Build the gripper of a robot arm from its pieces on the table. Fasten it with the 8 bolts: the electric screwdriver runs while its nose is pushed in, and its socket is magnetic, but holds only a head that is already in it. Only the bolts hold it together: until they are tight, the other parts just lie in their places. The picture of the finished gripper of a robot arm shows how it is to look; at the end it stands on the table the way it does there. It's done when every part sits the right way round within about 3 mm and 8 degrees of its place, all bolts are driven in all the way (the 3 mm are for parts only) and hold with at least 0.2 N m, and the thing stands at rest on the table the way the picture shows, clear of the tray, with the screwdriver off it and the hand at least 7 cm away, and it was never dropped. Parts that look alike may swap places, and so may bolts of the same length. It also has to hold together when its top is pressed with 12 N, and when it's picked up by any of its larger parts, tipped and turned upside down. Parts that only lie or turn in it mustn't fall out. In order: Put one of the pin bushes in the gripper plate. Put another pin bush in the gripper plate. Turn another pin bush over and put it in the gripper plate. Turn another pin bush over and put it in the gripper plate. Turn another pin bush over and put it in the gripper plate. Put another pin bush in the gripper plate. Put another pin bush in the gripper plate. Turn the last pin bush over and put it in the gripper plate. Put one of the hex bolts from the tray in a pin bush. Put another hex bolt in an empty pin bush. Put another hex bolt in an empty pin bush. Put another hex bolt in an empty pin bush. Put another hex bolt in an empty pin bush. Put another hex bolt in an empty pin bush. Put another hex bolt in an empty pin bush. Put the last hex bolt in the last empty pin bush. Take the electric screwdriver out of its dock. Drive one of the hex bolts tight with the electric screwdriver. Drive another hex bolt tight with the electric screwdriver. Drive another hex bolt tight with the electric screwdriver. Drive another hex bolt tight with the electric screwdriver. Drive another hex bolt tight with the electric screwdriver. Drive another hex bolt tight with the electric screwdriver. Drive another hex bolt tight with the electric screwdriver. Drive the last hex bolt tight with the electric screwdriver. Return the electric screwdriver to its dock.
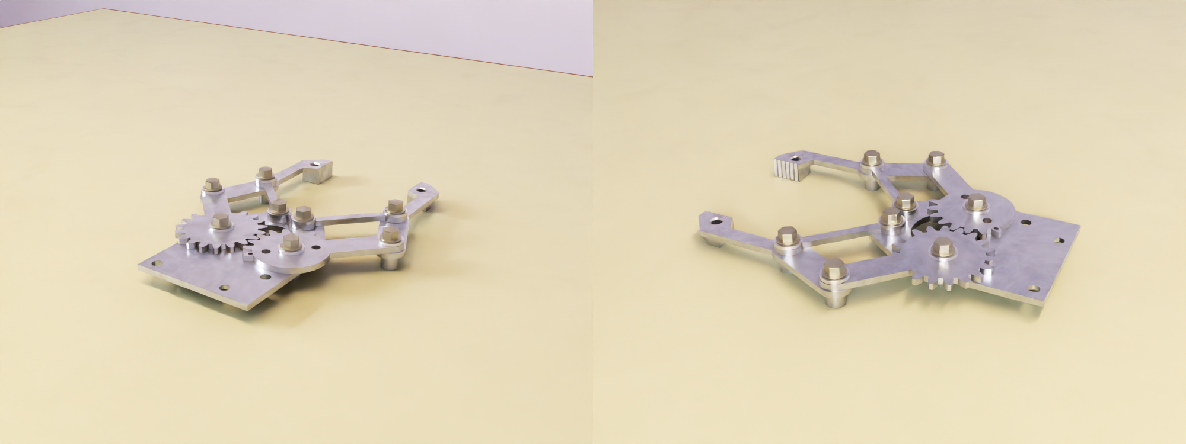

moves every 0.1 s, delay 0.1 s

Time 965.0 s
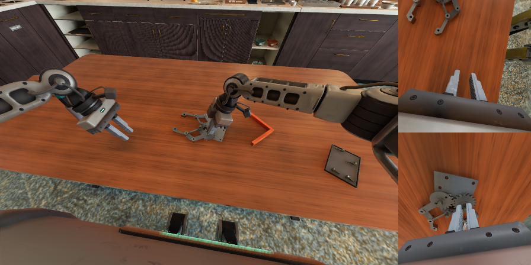C552 R510607334470595498509501400010e582541291 L437593319542590494486500401024e374541262 E508552

R500505500
R501505500
hold
R500501500500500500515
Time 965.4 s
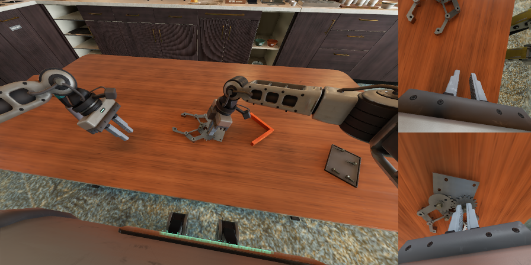C552 R510609334470595498509501400010e582542291 L437593319542590494486500401024e374541262 E508552

R500500500500500500507
hold
hold
R500498500
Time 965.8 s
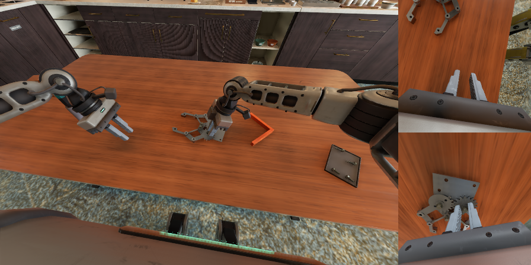C552 R510609334470595498509501400017e582542291 L437593319542590494486500401024e374541262 E508552

R500489500
R502480499500500499503
R512474496499502496500
R525476492497503492500
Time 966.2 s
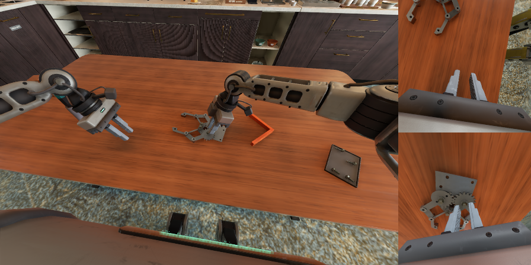C552 R512601333472596498508500400020e584538291 L437593319542590494486500401024e374541262 E508552

R539487488495505487500
R549498484494507483500
R553502483493508482500
R554502483493508481500
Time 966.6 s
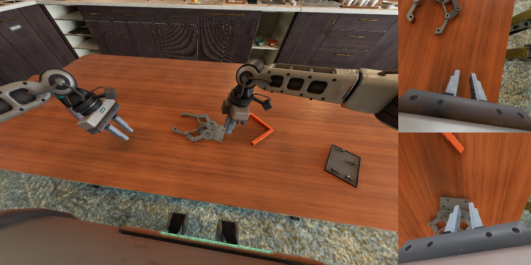C552 R535599326497599490495490401020e591531288 L437593319542590494486500401024e374541262 E508552

R554501482493508481500
R554501481493507481500
R555501482492507481500
R555501483492508481500
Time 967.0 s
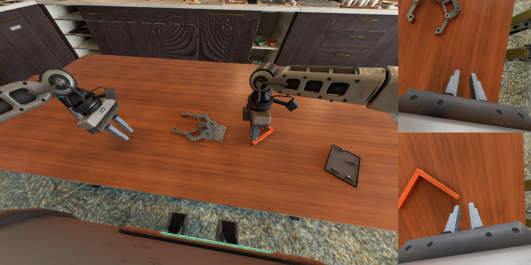C552 R558599318522595478480482404020e597528284 L437593319542590494486500401024e374541262 E508552

R554499484493508481500
R554498483493508481500
R554498481493508481500
R553498481493507481500
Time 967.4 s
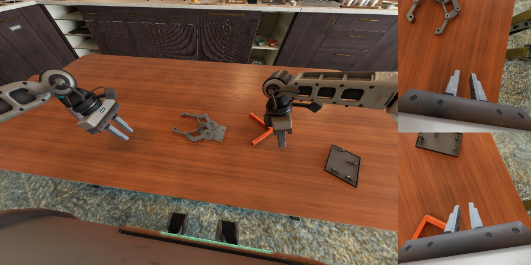C552 R579598311542584466465480408020e603527280 L437593319542590494486500401024e374541262 E508552

R553498482493507481500
R553498483493508481500
R552497483493508482500
R549498483494507482500e505501495
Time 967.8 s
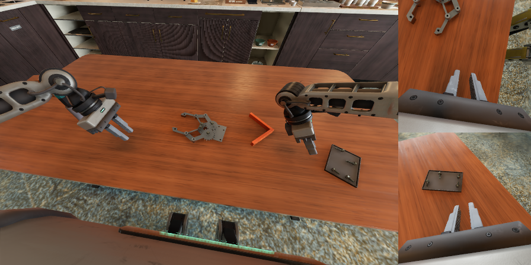C552 R602597303558566452450483415020e606528277 L437593319542590494486500401024e374541262 E508552

R543505485494506484500
R534512488495505487500
R520516493497503492500
R508516497
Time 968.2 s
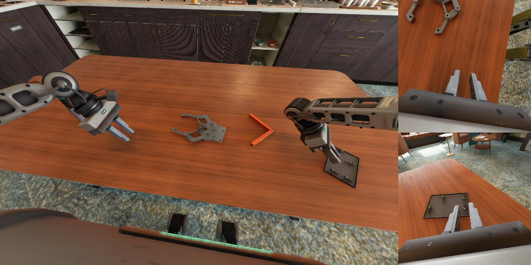C552 R617603298565550443440487421020e606533276 L437595319542590494486500401024e374542262 E508552

R502514499500500499500
R501510500
R500507500
R500504500
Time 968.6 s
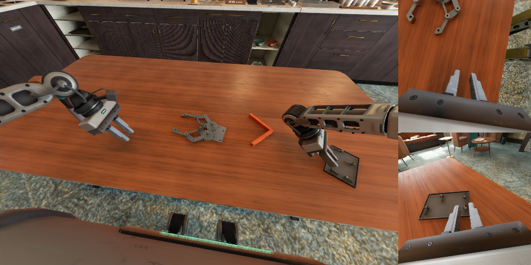C552 R618608298565550443440488421020e605536277 L437594319542590494486500401024e374542262 E508552

hold
hold
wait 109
R503502497500501500500
R508505493500502500500
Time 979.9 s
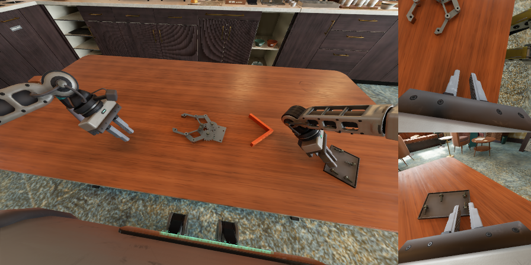C552 R618608298565550443440488421020e605536277 L437594319542590494486500401024e374542262 E508552

R509508492500503500500
R507509493
R504508496500501500500
R502507499
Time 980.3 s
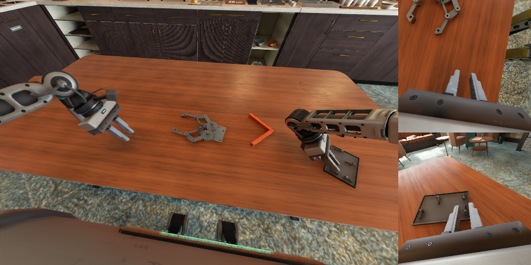C552 R621611294563550441437488423020e606538275 L437594319542590494486500401024e374542262 E508552

R500505500
R499503500
R499502500
hold
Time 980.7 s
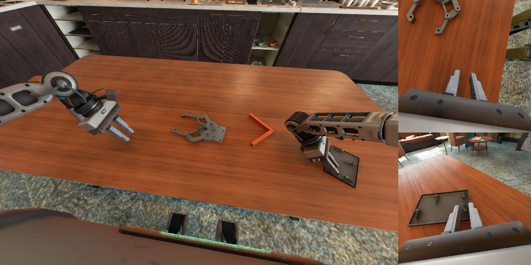C552 R621613294563550441437488423020e606539276 L437594319542590494486500401024e374542262 E508552

hold
R500501500500500500480
hold
hold
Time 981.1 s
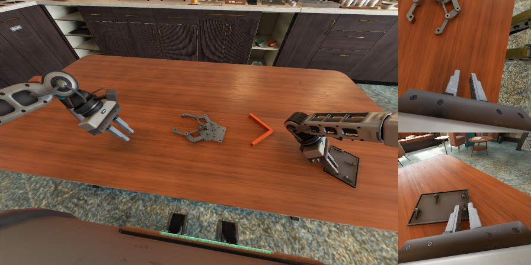C552 R621613294563550441437488423010e606539276 L437594319542590494486500401024e374542262 E508552

hold
hold
hold
hold
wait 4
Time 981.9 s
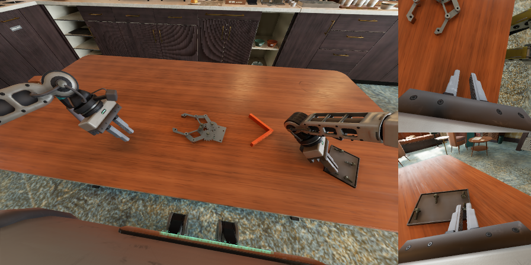C552 R621613294563550441437488423010e606539276 L437594319542590494486500401024e374542262 E508552

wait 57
R500498500
R499489501
R497478503501500501500
R489469507502500503500
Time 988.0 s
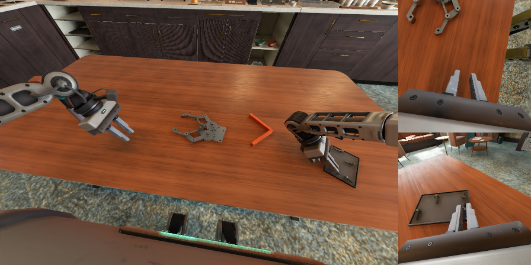C552 R620609295563551441438488423010e607536275 L437594319542590494486500401024e374542262 E508552

R478467513504499506500
R466478520506498510500
R457491525508498513500
R453498528509498514500
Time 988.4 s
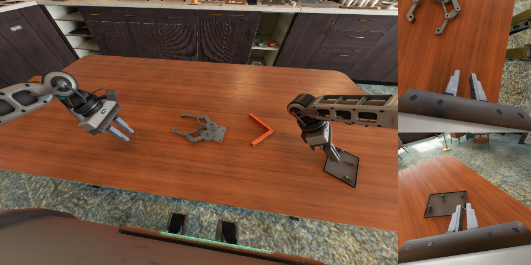C552 R609599302558562447441487421010e607530276 L437594319542590494486500401024e374542262 E508552

R451499530509498514500
R451500530509497514500
R451501530509497515500e484497514
R451501529510498515500 Le500500500
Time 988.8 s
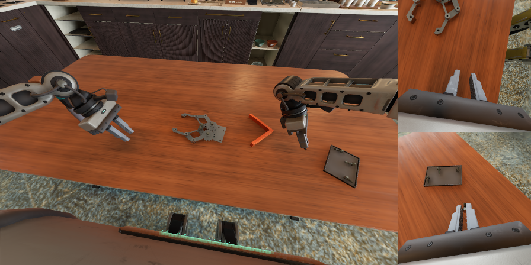C552 R588599315545579458447486416010e600529282 L437594319542590494486500401024e374542262 E508552

R451499529510498515500e484500511
R451500529510497515500 Le500497500
R452504528509497514500e483506511
R452502529509497514500 Le500504500
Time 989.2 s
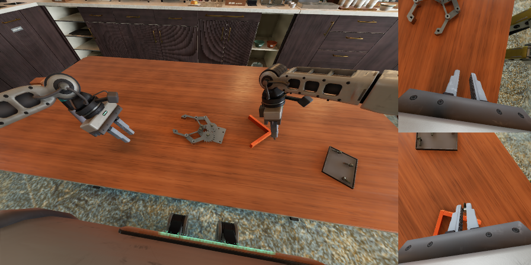C552 R564598329525593474454487412010e592529288 L437594319542590494486500401024e374541262 E508552

R451497530510497514500
R451498530510497515500
R451500530509498515500
R450498531510498515500
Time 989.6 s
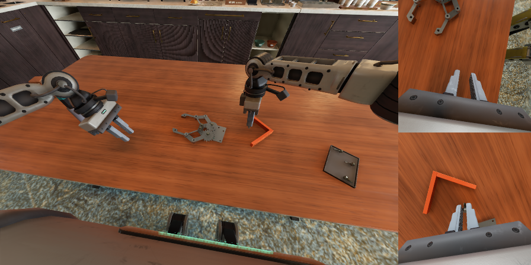C552 R545599341507599486459490409010e583531292 L437595319542590494486500401024e374542262 E508552

R450498530510497514500
R451498531510497514500
R451498531510498515500
R455501528509498514500
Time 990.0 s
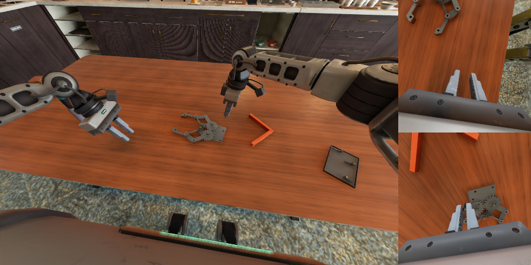C552 R523597354486599501464495407010e571534296 L437595319542590494486500401024e374542262 E508552

R462505522508498511500
R476512514506498507500
R488517507503499504500
R496516502
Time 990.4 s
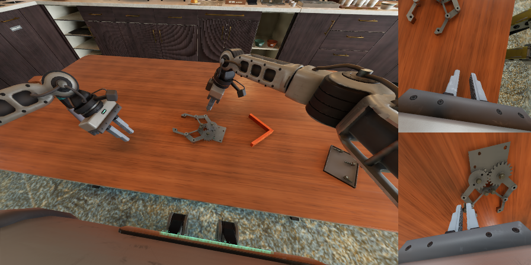C552 R510600363472596510467500406010e563539297 L437595319542590494486500401024e374542262 E508552

R500512500
R501508499
R500505499
R500502499
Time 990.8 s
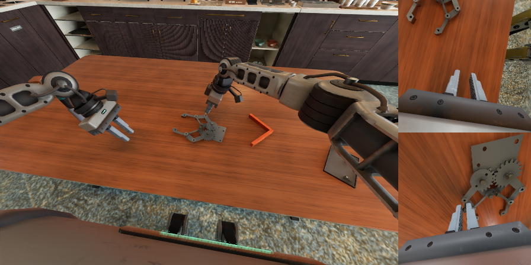C552 R509605363471595510467500406010e562541297 L437595319542590494486500401024e374542262 E508552

hold
hold
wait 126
R500501500
R501504499
